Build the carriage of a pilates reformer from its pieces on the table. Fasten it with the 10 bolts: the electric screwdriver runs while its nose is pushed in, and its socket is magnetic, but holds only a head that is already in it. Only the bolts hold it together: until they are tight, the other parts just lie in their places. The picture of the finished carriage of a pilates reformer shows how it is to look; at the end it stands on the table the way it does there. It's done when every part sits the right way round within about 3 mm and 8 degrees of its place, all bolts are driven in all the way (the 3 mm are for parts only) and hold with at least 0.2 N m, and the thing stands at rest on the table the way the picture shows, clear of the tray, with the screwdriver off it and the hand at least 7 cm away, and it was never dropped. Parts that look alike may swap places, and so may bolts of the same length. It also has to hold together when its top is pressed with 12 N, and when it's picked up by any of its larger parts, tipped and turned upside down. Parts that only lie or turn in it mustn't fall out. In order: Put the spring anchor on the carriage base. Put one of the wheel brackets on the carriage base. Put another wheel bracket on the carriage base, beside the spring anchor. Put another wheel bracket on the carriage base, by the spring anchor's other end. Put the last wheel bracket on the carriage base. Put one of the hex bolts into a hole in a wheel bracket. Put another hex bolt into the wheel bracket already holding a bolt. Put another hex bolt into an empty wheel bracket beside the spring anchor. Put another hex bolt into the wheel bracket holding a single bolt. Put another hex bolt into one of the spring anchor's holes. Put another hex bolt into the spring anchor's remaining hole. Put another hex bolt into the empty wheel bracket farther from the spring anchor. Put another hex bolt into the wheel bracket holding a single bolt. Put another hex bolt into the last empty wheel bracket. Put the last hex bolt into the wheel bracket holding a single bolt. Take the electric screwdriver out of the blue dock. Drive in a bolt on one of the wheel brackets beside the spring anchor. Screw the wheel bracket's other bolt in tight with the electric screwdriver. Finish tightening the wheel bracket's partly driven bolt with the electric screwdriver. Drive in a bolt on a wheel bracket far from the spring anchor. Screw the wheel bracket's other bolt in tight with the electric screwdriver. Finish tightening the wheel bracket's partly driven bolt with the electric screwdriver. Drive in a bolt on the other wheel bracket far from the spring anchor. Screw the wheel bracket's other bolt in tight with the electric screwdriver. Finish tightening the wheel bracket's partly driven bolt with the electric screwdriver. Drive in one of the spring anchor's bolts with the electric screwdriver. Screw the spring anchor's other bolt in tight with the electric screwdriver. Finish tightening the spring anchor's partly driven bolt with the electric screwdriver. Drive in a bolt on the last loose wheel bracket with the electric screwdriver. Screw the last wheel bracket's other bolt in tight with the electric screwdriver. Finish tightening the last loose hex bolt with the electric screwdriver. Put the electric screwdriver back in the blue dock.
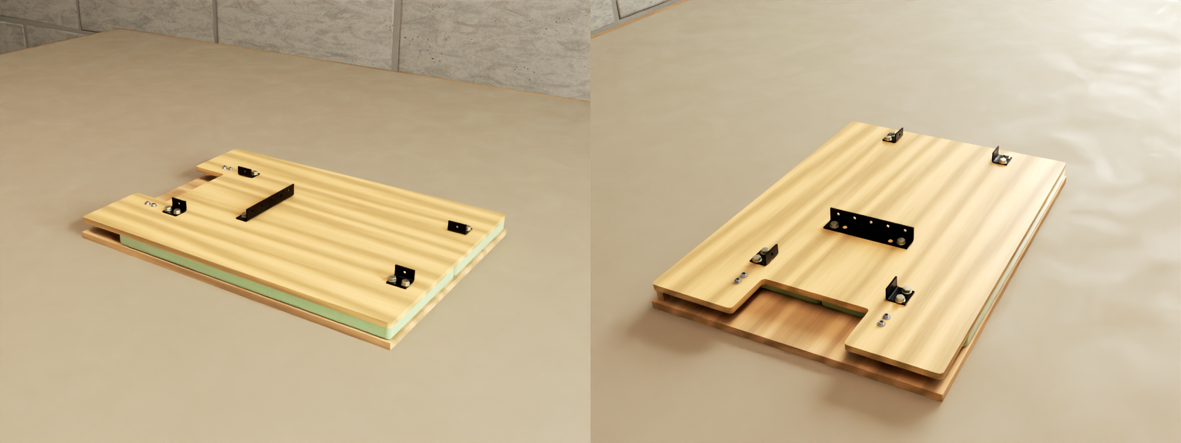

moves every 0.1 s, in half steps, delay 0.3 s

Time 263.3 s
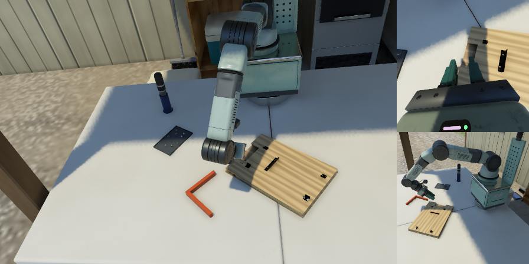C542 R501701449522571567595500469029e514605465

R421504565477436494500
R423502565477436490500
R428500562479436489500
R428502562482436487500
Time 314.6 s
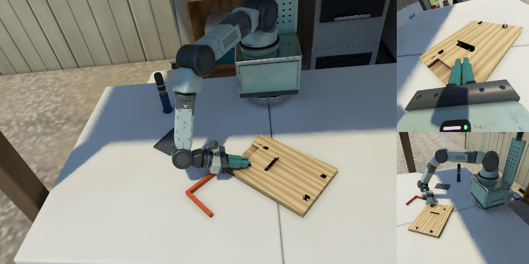C542 R510713439594533503503500400006e478628481

hold
hold
hold
hold
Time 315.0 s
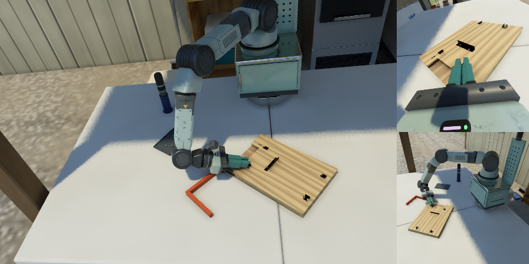C542 R510713439594533503503500400006e478628481

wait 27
R500500500500500500515
R500500500500500500503
R500498500
R500492500
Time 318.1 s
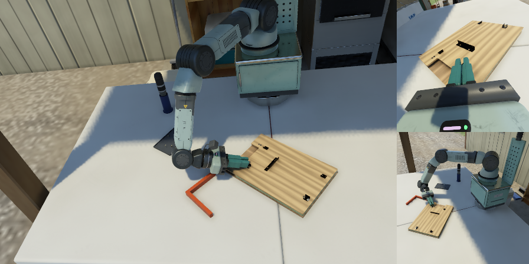C542 R510713439594533503503500400006e478628481

R500482500
R500472500
R498462502500502502520
R491456505
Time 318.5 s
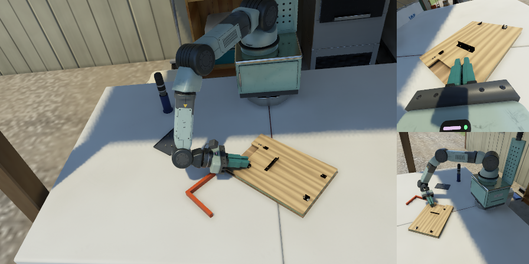C542 R510711439594533503503500400008e478626481

R472462512501514508500
R444474522503532521500
R427484527504542529500
R423492526505546531500
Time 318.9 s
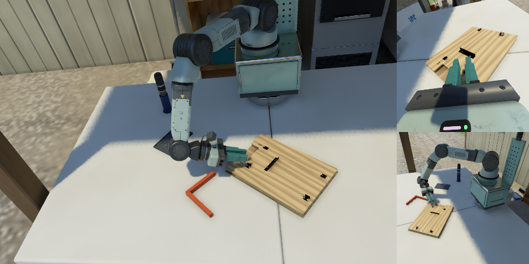C542 R509703440594535501501500400022e477619482

R425498527509546532500
R422504530513548532500
R424508533515550531500
R420508534518550529500
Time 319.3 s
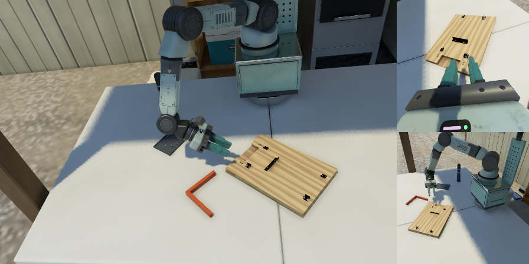C542 R493700446580554474469500405028e472600492

R418506534520550527500
R418506532522550526500
R415508537527552524500
R423508541529550521500
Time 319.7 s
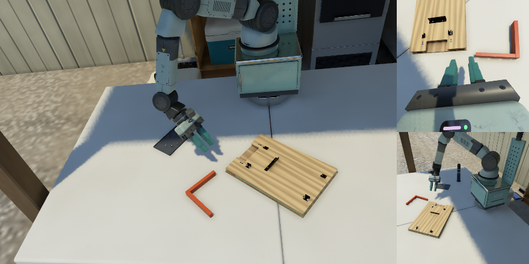C542 R474702454548576456432500426028e473584502

R425506541530552517500
R421504542532554515500
R420506544535552511500
R418510548535552510500
